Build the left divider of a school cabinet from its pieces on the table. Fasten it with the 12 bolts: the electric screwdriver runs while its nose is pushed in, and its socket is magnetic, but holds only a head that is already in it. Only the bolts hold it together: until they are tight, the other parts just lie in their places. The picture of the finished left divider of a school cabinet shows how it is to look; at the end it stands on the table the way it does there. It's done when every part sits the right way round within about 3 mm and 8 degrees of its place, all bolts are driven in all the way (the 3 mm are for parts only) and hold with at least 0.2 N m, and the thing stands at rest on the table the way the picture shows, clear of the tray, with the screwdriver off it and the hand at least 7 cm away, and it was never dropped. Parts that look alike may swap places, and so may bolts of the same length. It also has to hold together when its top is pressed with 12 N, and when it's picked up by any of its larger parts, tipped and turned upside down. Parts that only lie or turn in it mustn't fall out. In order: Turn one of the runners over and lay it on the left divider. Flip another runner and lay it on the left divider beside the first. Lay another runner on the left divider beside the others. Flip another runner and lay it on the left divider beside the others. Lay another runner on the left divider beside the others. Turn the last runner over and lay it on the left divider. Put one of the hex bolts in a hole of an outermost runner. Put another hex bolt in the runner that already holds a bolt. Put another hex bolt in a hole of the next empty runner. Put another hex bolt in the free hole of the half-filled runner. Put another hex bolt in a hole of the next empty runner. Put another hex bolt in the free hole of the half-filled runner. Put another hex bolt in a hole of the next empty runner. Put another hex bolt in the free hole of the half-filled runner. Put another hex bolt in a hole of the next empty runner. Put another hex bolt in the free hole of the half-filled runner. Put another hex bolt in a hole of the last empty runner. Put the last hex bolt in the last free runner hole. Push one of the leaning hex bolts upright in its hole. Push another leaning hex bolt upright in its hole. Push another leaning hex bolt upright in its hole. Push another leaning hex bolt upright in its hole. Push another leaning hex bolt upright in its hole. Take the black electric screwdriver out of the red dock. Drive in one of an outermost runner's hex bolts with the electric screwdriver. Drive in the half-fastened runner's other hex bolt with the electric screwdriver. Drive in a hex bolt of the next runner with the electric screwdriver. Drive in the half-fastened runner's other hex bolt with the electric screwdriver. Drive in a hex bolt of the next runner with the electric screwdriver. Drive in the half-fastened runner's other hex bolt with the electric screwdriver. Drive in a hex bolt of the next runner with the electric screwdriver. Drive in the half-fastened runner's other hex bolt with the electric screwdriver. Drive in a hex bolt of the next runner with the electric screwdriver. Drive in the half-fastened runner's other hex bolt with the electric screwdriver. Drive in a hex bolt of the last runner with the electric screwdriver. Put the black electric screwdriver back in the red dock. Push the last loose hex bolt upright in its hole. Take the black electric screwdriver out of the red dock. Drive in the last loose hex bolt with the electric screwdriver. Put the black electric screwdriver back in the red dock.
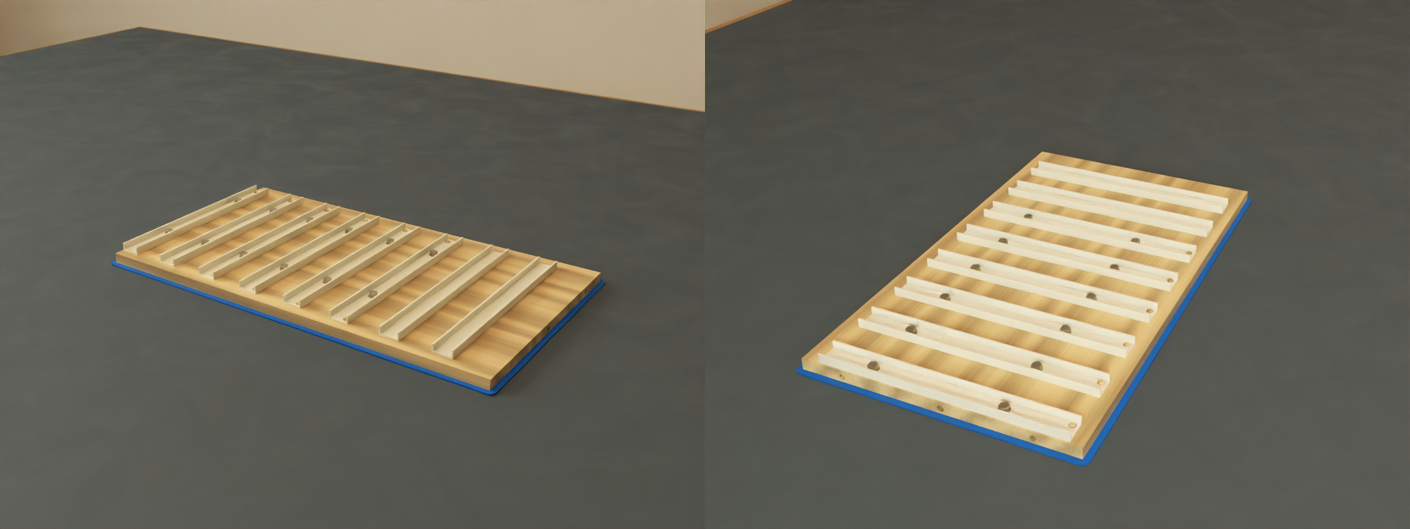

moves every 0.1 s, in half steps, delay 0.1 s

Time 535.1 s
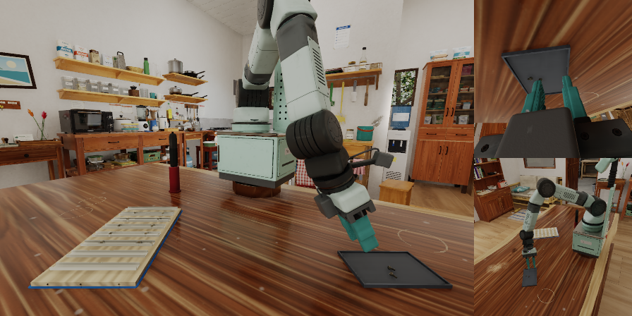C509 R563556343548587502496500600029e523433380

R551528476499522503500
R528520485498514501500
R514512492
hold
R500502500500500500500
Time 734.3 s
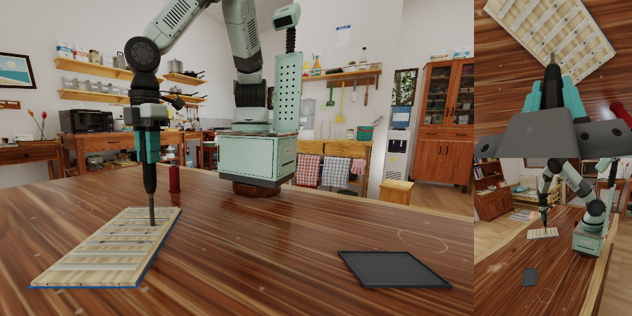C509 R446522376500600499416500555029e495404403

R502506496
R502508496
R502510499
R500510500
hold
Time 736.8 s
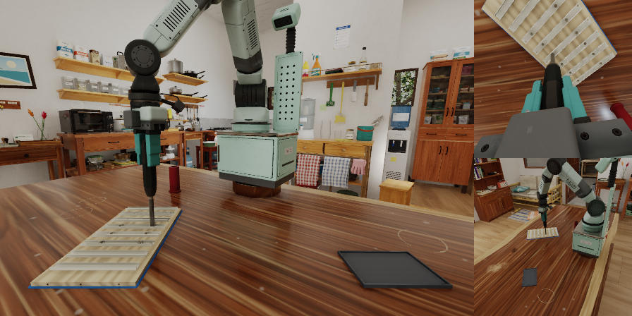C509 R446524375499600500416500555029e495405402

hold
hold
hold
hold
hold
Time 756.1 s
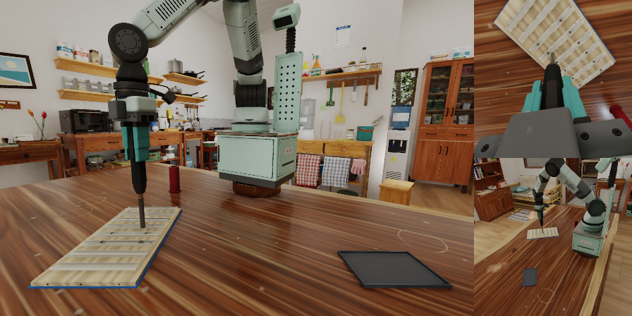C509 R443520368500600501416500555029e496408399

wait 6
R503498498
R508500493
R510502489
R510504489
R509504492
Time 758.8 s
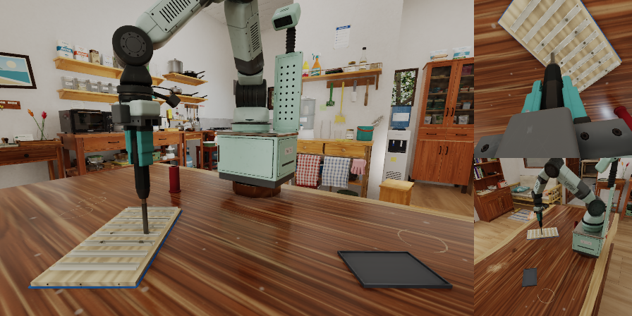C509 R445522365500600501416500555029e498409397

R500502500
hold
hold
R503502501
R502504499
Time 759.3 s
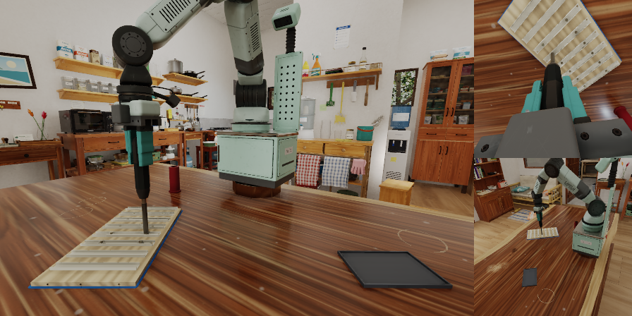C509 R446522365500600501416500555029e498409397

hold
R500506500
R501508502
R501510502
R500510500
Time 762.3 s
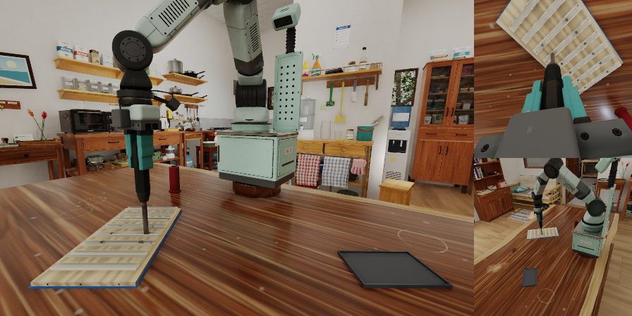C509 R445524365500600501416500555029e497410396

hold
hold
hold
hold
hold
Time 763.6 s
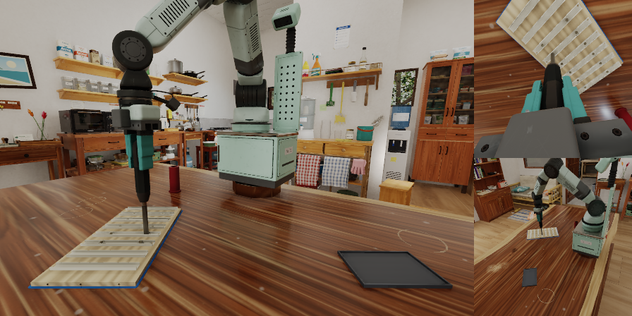C509 R445524365500600501416500555029e497410396

R472500503498500480500
R454504502499500468500
R446510500499500463500
R449512500499500463500
R449518500499502463500
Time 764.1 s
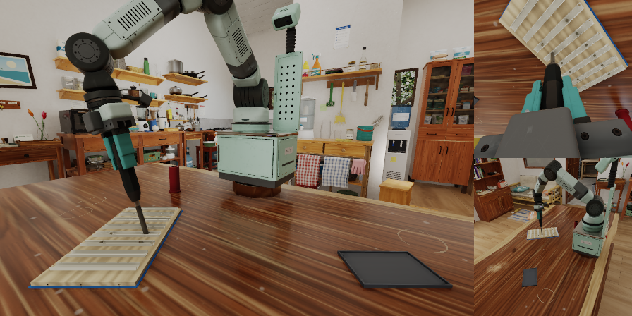C509 R435524366525597501419521555029e481417397

R454518502499502468500
R473510502499500479500
R493500500
R502490499
R500488500
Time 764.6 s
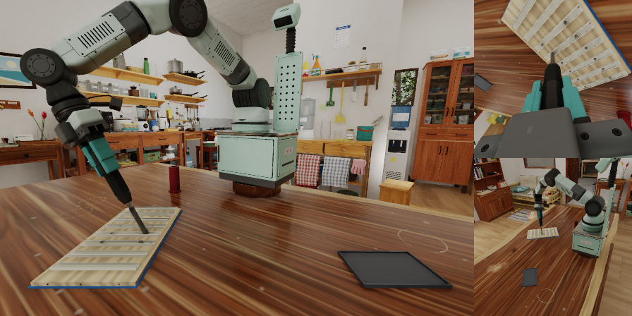C509 R428526366543590500425536555029e464430398

R499490498
hold
R500498500
hold
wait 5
R500494500499500503500
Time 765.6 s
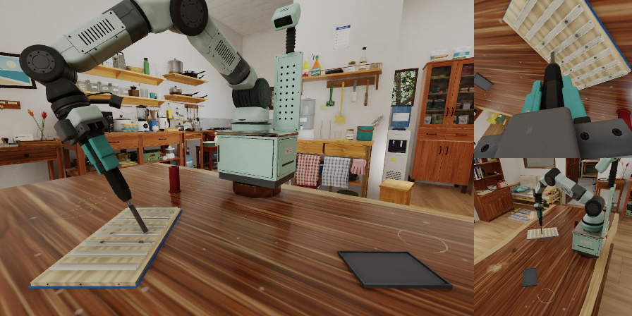C509 R428525366543590500425536555029e464429398

R499484498500500512500
R499476498502500522500
R499476498500500531500
R500478496499500533500e566454493
R501482495500500535500
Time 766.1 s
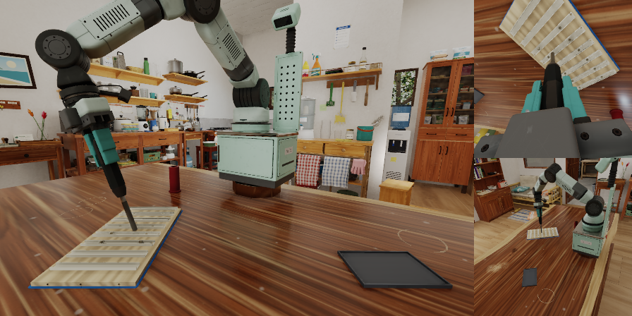C509 R428520365522597500419519555029e475419397

R501488495502500534500
R501494495501500529500
R502498496501500521500
R502500499499500510500
hold
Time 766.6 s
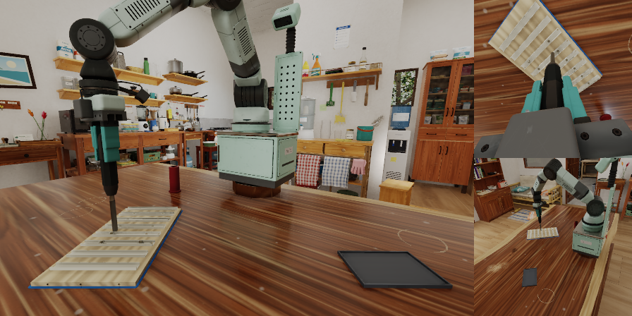C509 R428519364500600500417500555029e487414396

hold
hold
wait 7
R497498502
R491500505
R489502509
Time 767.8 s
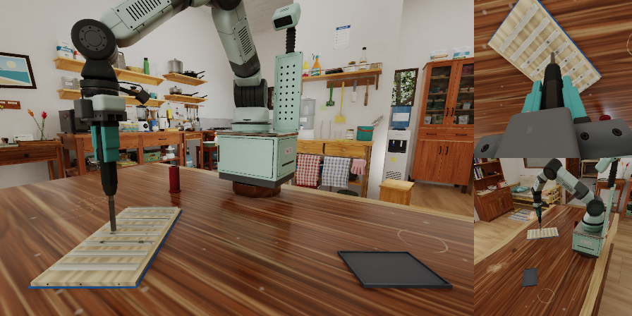C509 R428519364500600500417500555029e487414396

R489504509
R491504508
R494504506
hold
R500500500
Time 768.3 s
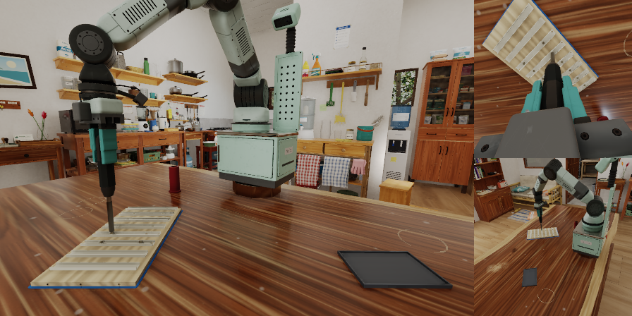C509 R425521366500600500417500555029e485415396

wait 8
R500500500
hold
R500502500
R498502501
hold
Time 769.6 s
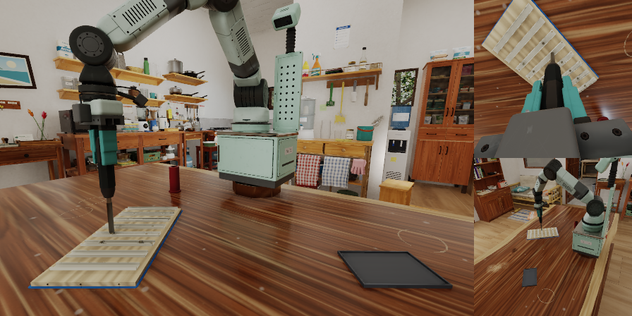C509 R425522366500600500417500555029e484415396

R499500498
R499502498
hold
R500502500
R500506500
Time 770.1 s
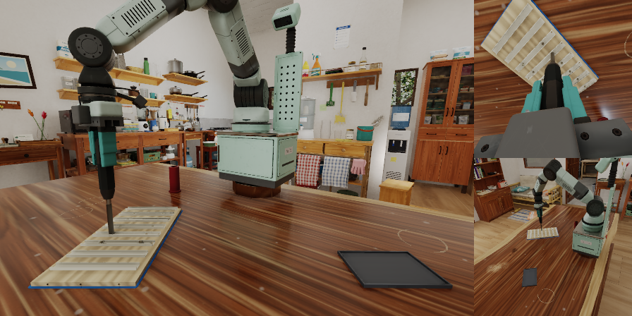C509 R425522366500600500417500555029e484416396

R500510500
R499510498
R499510498
R500508500
hold
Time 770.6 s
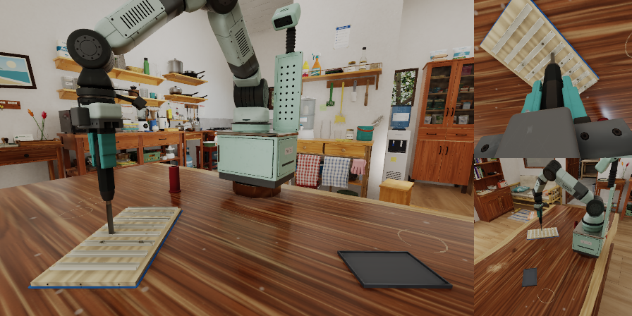C509 R425523366501600500417500555029e484416396

R502508499
hold
R502510499
hold
hold
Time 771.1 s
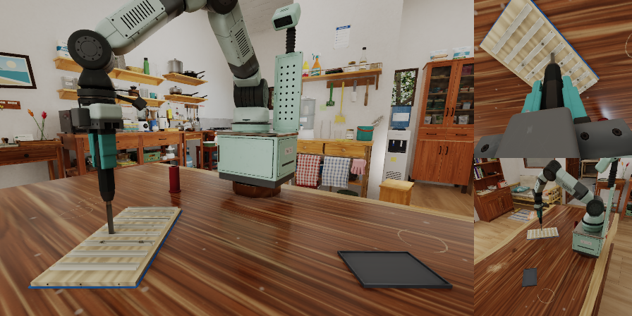C509 R425523366500600500417500555029e484417395

hold
hold
hold
R500508500
hold
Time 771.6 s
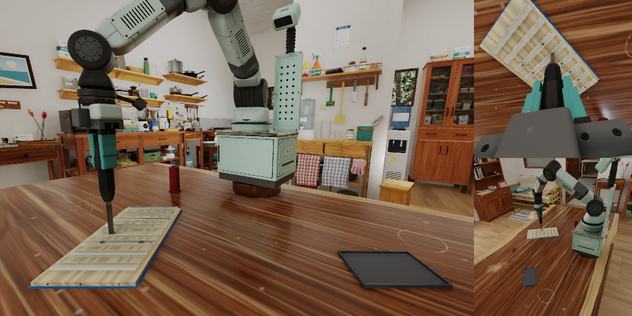C509 R425524366500600500417500555029e484417395

hold
hold
hold
hold
hold
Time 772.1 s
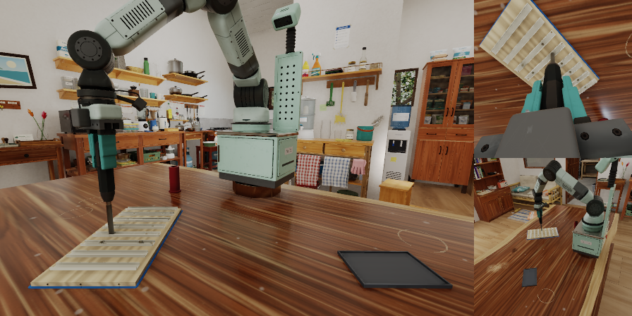C509 R425524366500600500417500555029e483417395

hold
hold
hold
hold
hold
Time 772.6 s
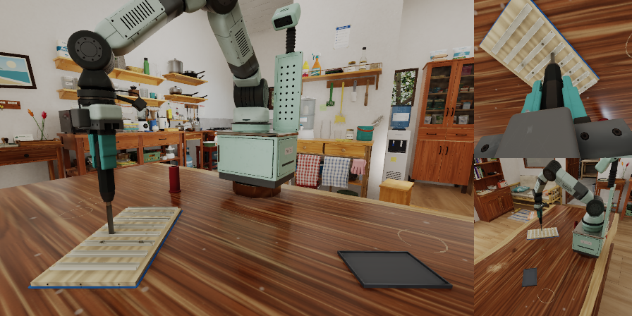C509 R425524366500600500417500555029e483417395

hold
hold
hold
hold
hold
hold
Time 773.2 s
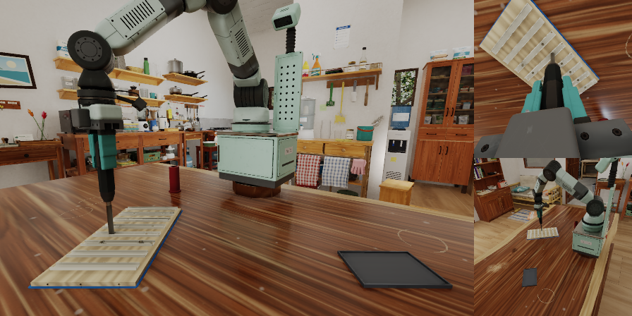C509 R425524366500600500417500555029e483417395

hold
hold
hold
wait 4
R504504500499500503500
R508500498500500504500
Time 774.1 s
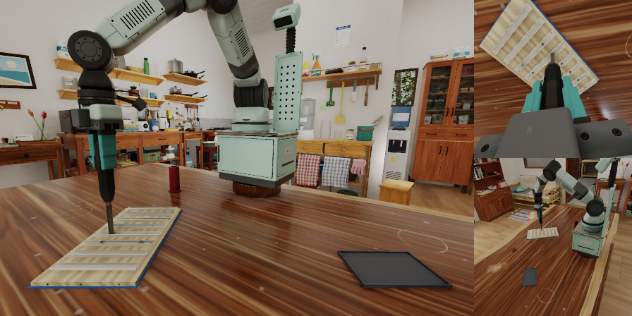C509 R425524366500600500417500555029e484416395

R523500496503500517500
R543504493504500530500
R551508492506500536500
R554512493506500536500
R554518493506500536500
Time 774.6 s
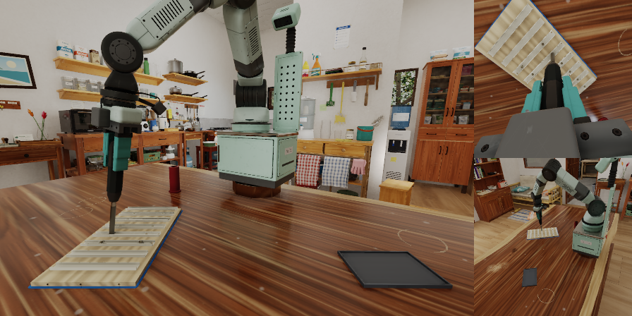C509 R434524364477597504419479555029e506415391

R551520495506500536500
R533512497504500523500
R513500499
R501490502
R501486502500500500500
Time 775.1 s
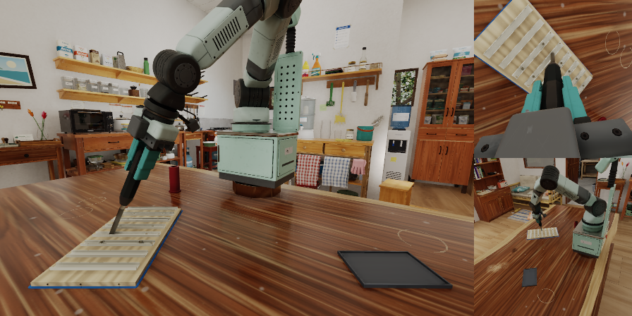C509 R443527363457590506426460554029e523420387

R500488500
hold
hold
hold
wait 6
R495496499501500497500
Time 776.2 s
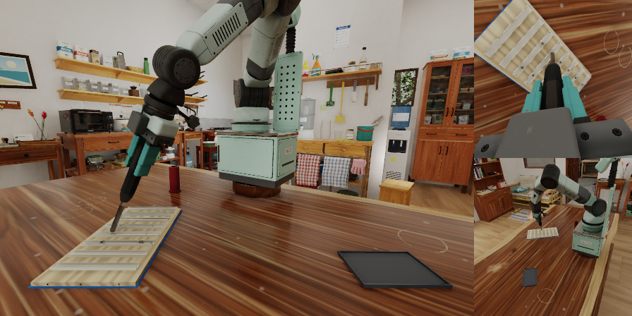C509 R443525363457590506426461554029e523419388

R481486492498500489500
R466476490497500479500e433476512
R453474488494500471500
R446480488494500466500
R443486487494500466500
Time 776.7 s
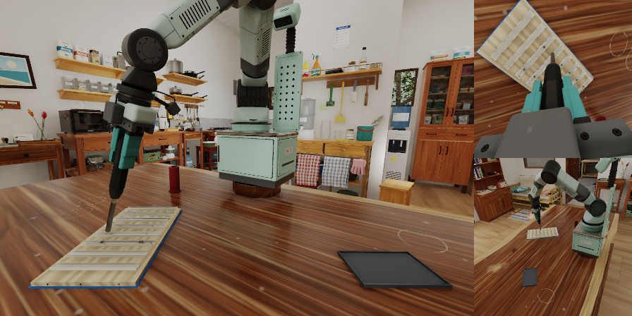C509 R435521361474596504420476555029e510415390

R443490487495500468500
R452496489494500471500
R463500492496500477500
R481500495
hold
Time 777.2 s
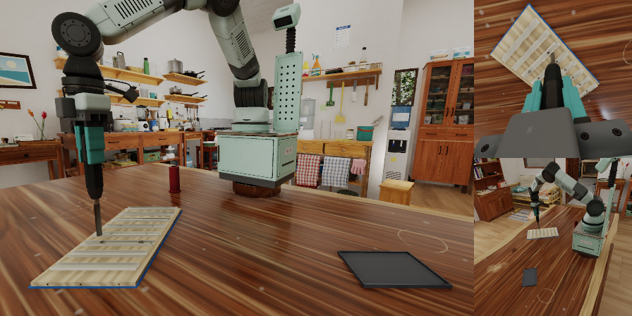C509 R423519358500600500417500555029e484419393

R500498500
R500498500500500500500
R500498500
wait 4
R502498499
R509500495
R512502493
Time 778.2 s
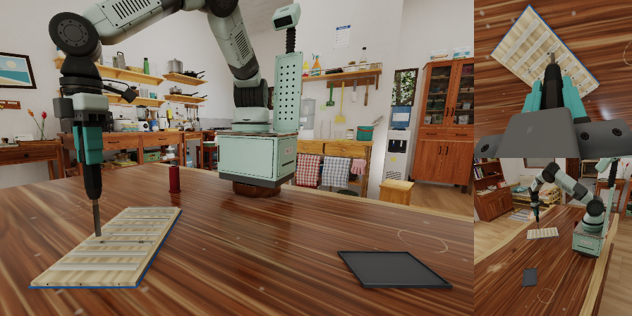C509 R423520358500600500417500555029e484419393

R514504492
R510504494
R507504496
R503504498
hold
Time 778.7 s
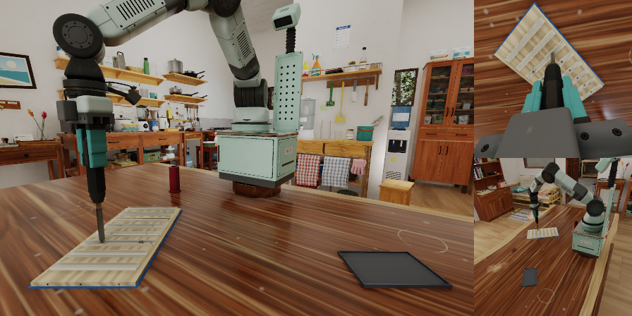C509 R426521356500600500417500555029e485420392

hold
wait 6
R496496500
hold
hold
hold
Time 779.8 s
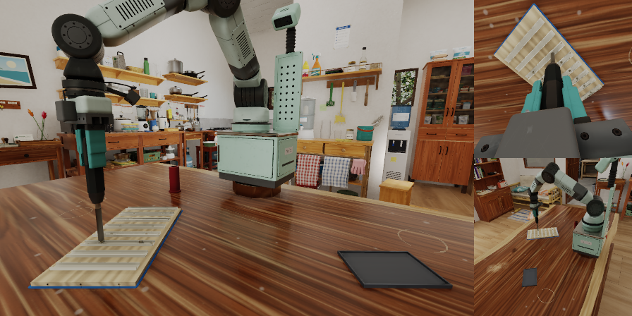C509 R425521356500600500417500555029e485420392

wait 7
R500500500
R498502501
R498502501
hold
R500500500
R502502499
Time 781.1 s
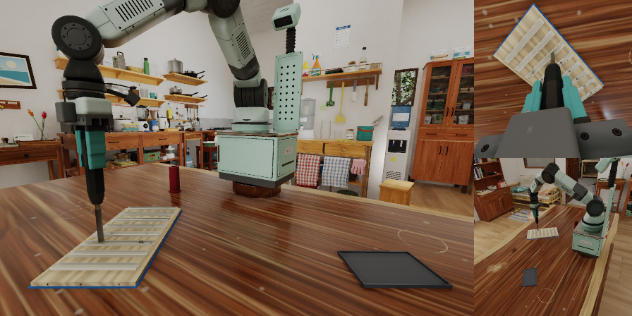C509 R425521356500600500417500555029e485420392

hold
hold
R502504499
hold
hold
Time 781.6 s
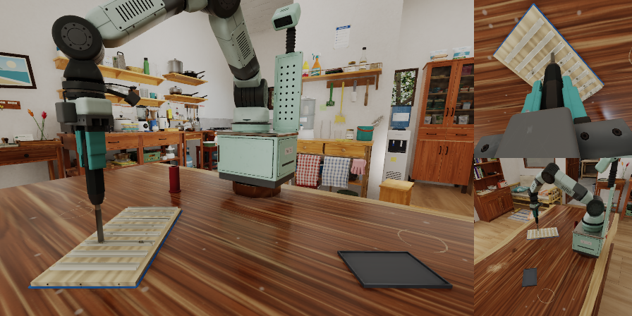C509 R425522356500600500417500555029e485420392

R499504503
R498506501
R500504500
R500508500
R501510502
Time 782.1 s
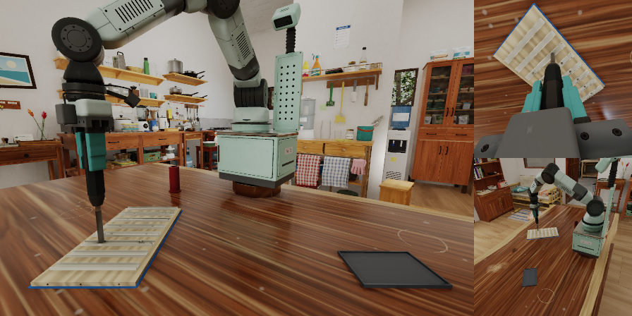C509 R425522356500600500417500555029e484420392

hold
R500508500
hold
R500508500
hold
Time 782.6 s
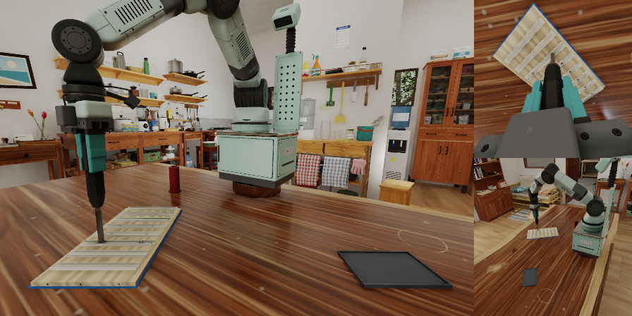C509 R425523356500600500417500555029e484421392

hold
hold
hold
R502508499
hold
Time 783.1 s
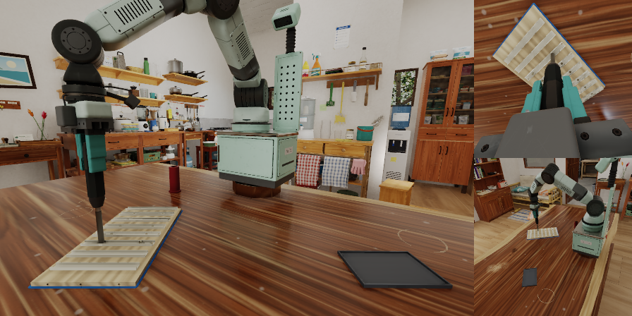C509 R425523356500600500417500555029e484421392

hold
hold
R500508500
hold
hold
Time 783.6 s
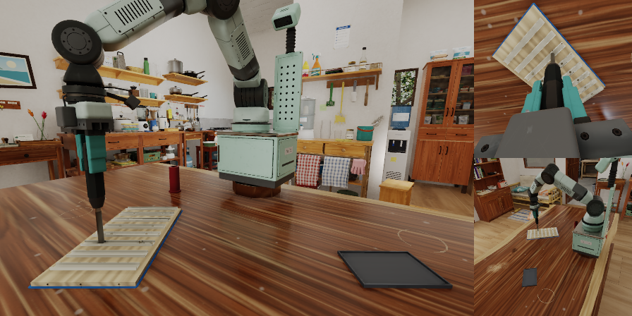C509 R425523356500600500417500555029e484421392

hold
hold
hold
hold
hold
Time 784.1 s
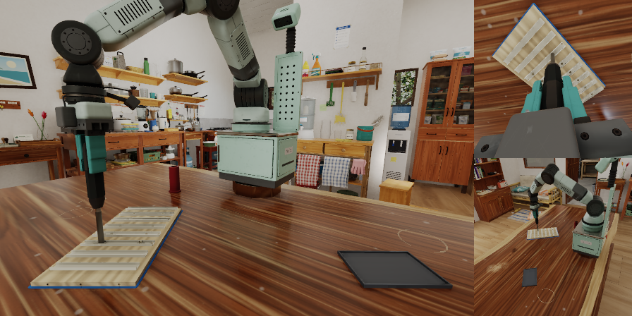C509 R425524356500600500417500555029e484421392

hold
hold
hold
hold
hold
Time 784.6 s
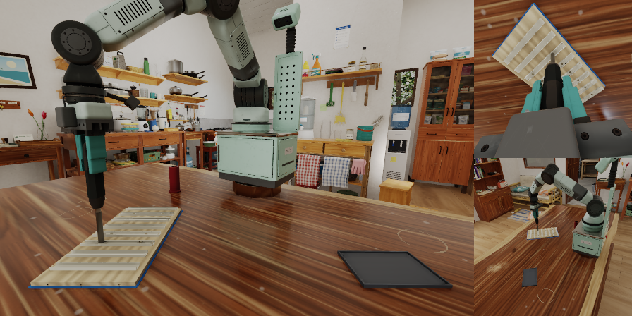C509 R425524356500600500417500555029e484421392

hold
hold
hold
hold
hold
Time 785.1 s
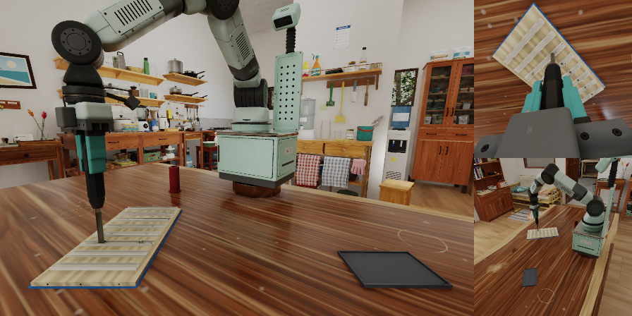C509 R425524356500600500417500555029e484421392

hold
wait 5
R502504499
R504500500499500503500
R514498501499500510500
R533500504496500524500
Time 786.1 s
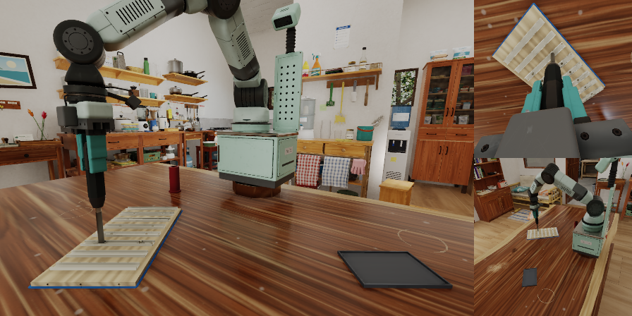C509 R426523356497600500417497555029e487420392

R546504507495500534500
R554506508494500536500
R552510509496500535500
R552516509496500535500
R542514508497500530500
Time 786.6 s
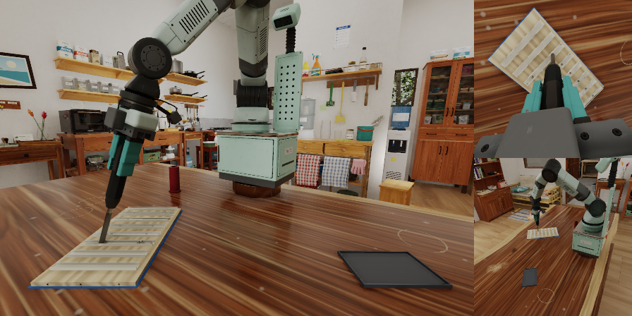C509 R440525358463593494422473556029e512414391

R521504504499500514500
R504494502
R498488501
R500490500
hold
